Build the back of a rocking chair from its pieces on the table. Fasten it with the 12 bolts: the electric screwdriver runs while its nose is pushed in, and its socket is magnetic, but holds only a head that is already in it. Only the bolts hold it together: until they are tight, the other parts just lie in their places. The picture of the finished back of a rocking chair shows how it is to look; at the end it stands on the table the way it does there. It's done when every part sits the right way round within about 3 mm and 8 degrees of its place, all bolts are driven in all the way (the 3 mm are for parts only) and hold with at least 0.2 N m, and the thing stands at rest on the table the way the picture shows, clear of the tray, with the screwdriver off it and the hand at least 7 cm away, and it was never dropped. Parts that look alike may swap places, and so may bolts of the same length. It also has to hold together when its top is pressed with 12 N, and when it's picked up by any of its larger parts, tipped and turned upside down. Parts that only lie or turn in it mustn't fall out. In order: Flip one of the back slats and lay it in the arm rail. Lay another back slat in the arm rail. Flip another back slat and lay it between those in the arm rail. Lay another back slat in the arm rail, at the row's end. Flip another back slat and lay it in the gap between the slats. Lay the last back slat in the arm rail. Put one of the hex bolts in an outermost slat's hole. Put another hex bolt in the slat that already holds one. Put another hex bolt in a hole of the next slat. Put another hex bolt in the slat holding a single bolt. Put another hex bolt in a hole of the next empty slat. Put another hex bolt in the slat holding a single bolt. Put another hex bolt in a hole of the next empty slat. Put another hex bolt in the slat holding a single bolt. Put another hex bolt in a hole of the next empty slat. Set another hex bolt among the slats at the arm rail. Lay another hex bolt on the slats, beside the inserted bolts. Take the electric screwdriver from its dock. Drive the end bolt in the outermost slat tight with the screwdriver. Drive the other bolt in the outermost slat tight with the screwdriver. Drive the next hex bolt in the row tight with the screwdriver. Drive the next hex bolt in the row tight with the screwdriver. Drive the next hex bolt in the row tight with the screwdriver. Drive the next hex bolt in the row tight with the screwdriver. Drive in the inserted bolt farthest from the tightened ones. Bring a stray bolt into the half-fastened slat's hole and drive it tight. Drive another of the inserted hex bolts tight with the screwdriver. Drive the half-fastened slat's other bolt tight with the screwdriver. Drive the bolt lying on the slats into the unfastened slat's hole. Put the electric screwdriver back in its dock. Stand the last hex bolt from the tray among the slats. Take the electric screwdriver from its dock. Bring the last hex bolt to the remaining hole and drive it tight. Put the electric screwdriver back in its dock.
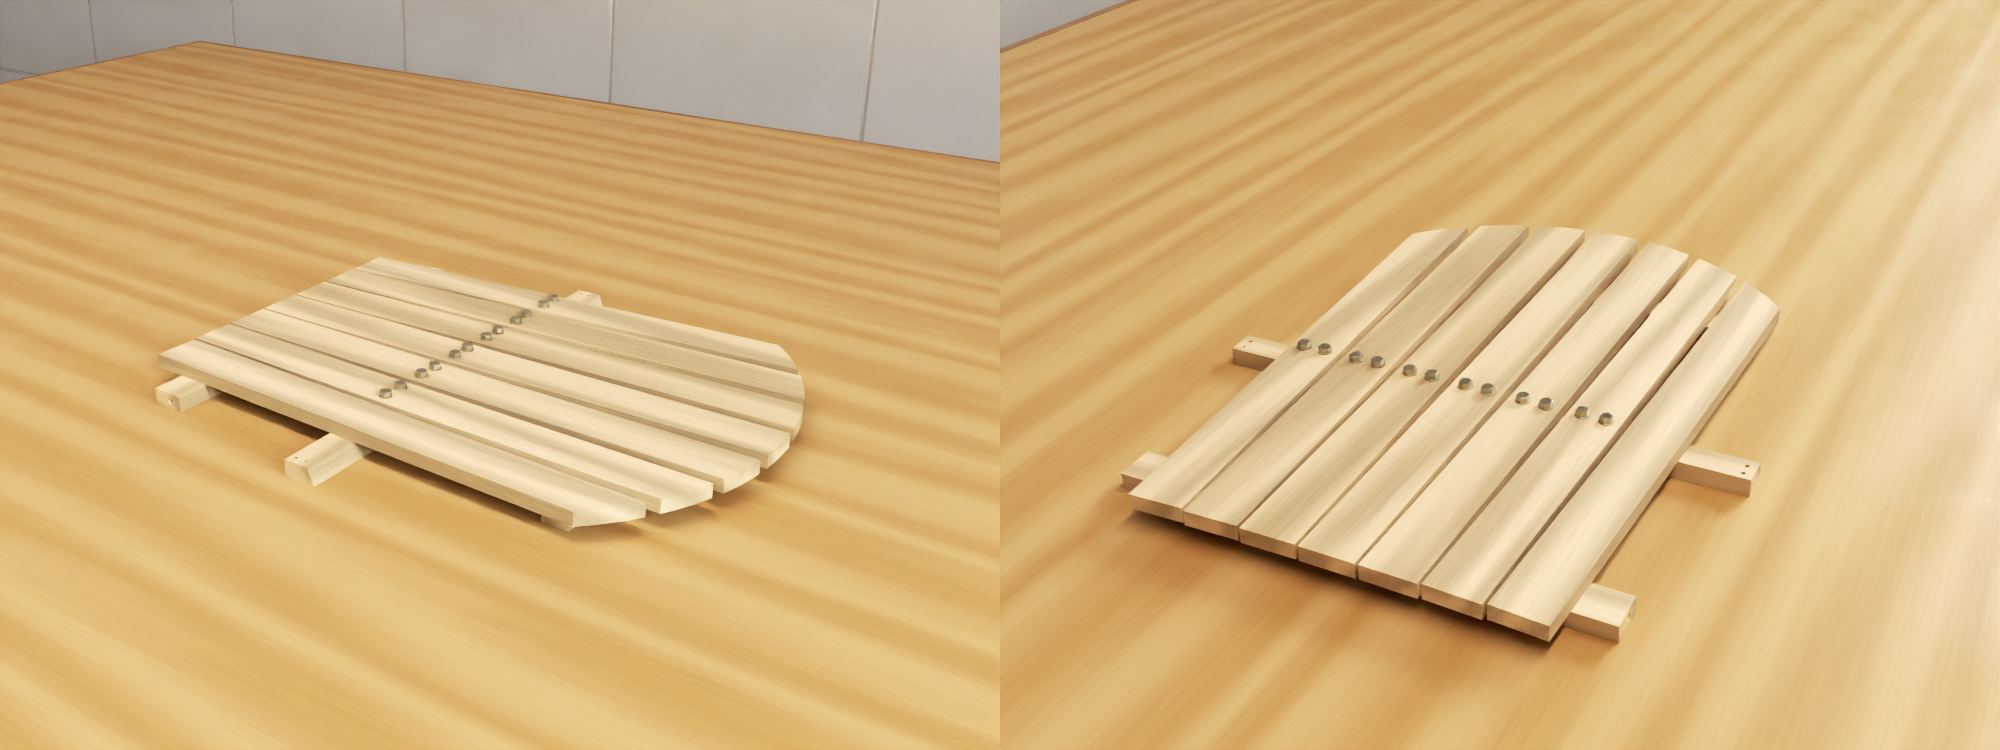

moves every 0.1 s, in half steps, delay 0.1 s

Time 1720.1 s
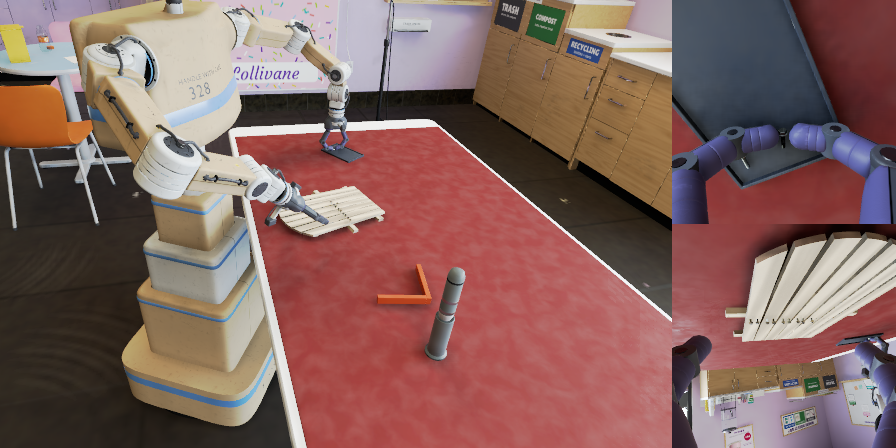C534 R491662511542565564428481566110t500436646i500563647e430592426 L510688665500600500408500460007t500512630i500489631e468584672

hold
hold
hold
hold
hold
hold
hold
hold
hold
hold
hold
hold
L498496500
hold
hold
L498496500
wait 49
L498496500
hold
hold
hold
hold
hold
hold
hold
hold
hold
hold
hold
hold
hold
Lt500495500i500505500
hold
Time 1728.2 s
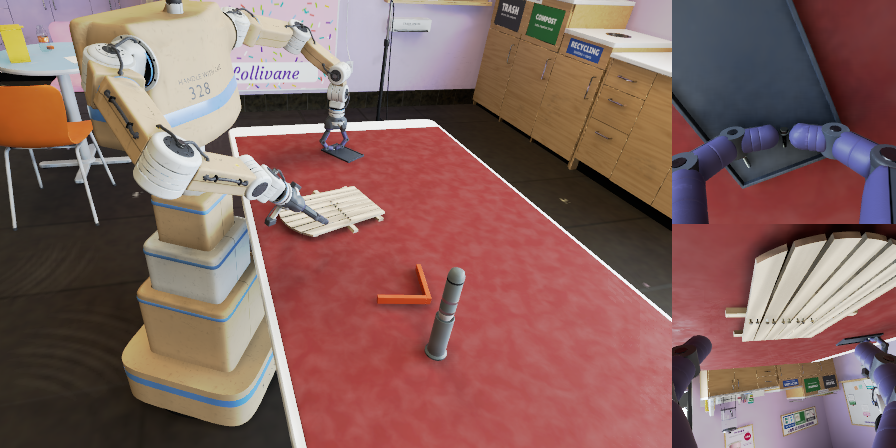C534 R491662511542565564428481566110t500436646i500563647e430592426 L510688665500600500408500460007t500512630i500489631e468585672

Li500506500
Lt500500499i500502498
Lt500499498i500504497
hold
Lt500497498
